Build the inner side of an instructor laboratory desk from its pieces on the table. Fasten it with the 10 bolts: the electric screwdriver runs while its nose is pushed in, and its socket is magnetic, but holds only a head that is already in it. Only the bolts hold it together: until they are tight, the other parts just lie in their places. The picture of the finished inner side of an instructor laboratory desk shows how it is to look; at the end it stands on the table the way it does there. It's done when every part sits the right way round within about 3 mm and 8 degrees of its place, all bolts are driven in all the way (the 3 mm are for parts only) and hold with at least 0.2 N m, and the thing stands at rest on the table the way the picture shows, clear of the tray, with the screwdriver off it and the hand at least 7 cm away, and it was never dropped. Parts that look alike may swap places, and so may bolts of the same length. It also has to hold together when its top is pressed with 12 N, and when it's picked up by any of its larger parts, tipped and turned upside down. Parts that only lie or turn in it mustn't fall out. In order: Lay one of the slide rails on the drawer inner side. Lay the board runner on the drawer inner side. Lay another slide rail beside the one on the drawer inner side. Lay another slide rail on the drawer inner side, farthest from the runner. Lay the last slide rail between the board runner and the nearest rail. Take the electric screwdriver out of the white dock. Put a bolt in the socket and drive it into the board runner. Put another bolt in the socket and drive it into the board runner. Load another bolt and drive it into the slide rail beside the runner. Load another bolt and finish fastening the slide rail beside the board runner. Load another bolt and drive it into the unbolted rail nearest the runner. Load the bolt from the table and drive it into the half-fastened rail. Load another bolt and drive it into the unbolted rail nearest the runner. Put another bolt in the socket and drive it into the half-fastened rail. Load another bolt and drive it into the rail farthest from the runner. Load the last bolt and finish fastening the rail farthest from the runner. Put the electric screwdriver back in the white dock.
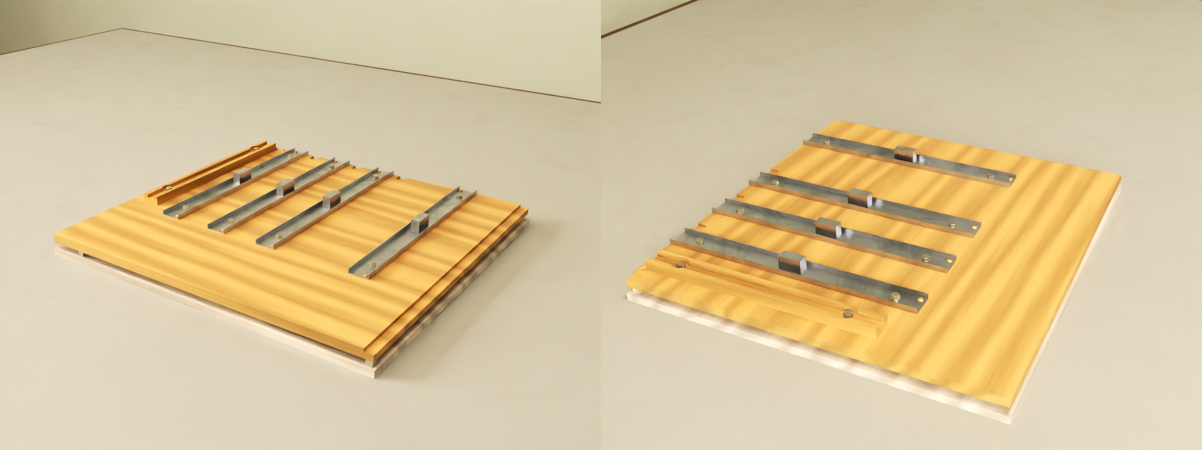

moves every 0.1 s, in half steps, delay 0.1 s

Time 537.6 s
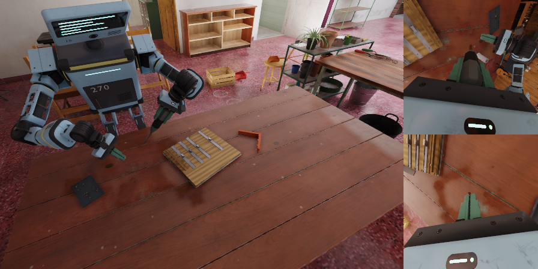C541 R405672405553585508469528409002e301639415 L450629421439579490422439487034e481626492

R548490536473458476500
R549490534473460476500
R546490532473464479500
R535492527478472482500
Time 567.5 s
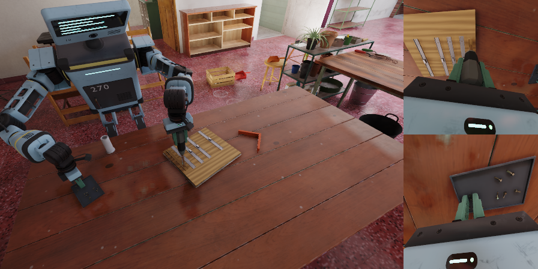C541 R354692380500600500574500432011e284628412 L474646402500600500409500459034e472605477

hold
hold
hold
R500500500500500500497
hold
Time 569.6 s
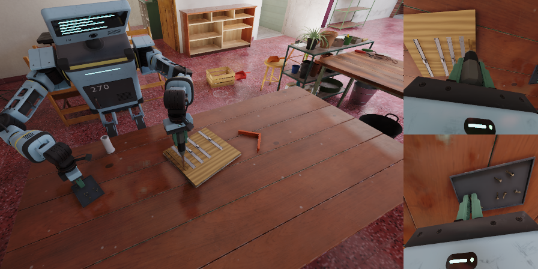C541 R355692381500600500574500432006e285628412 L474647402500600500409500459034e472605477

R502500501498500499504 L499510502
L500506500
R500500500 L500506500
L500506500
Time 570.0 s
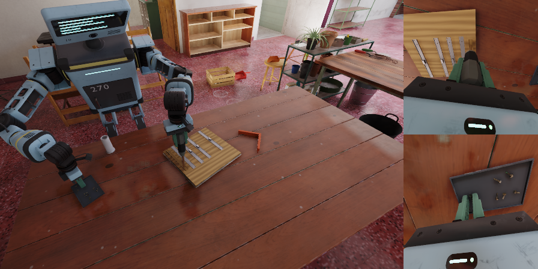C541 R355692381501600499574499432010e285628412 L474648402500600500409500459034e472606477

hold
R498500496 L500506500
R496500495
R495500494
R498502496
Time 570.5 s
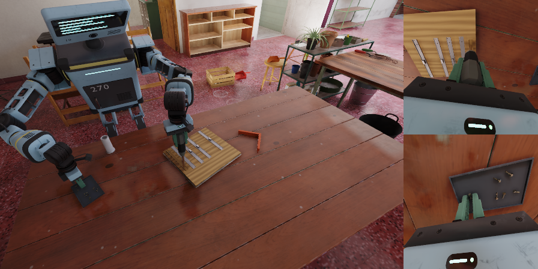C541 R355692380501600499574499432010e285628412 L474648402500600500409500459034e472606477

R498502499 L500508500
R500502500500500500490
hold
R501502498
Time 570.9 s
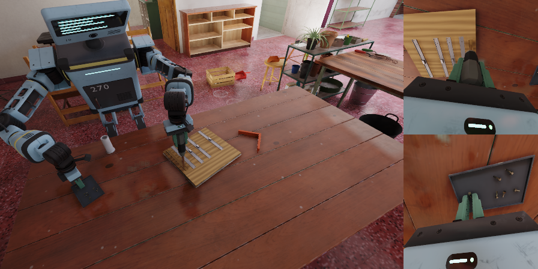C541 R354692380500600499574499432003e284628412 L474648402500600500409500459034e472606477

L500508500
hold
hold
hold
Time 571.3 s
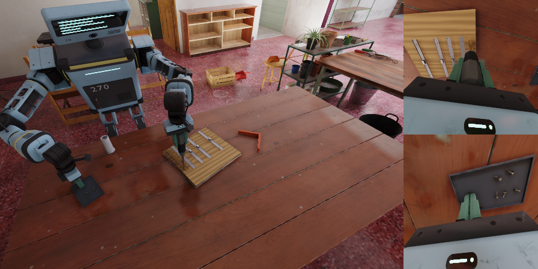C541 R354692380501600499574499432002e284628412 L474648402500600500409500459034e472606477

L500508500
hold
L500508500
hold
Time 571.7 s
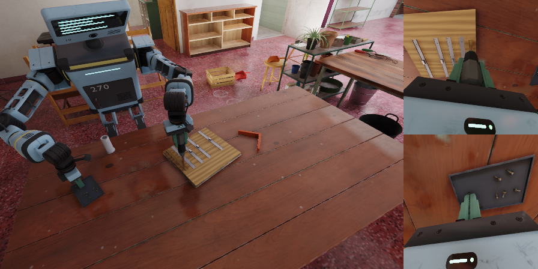C541 R354692380501600499574499432002e284628412 L474648402500600500409500459034e472607477

L500508500
hold
L500508500
hold
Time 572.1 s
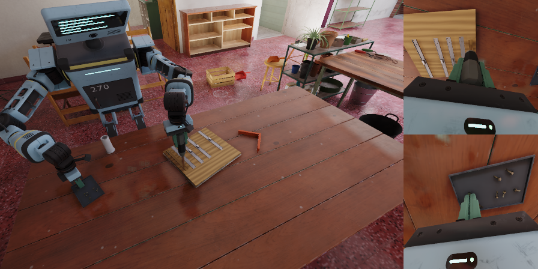C541 R354692380501600499574499432002e284628412 L474648402500600500409500459034e472607477

L500508500
hold
L500510500
hold
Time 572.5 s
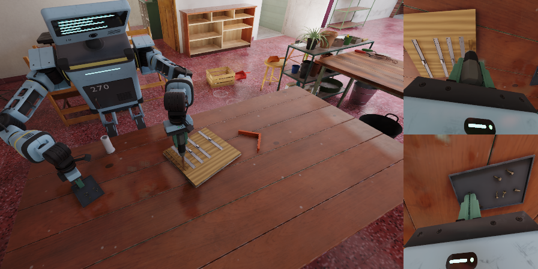C541 R354692380501600499574499432002e284628412 L474648402500600500409500459034e472607477

hold
hold
L500512500
L500508500
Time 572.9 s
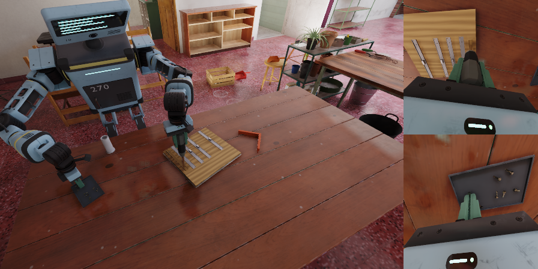C541 R354692380501600499574499432002e285628412 L474649402500600500409500459033e472607477

L500508500
hold
hold
hold
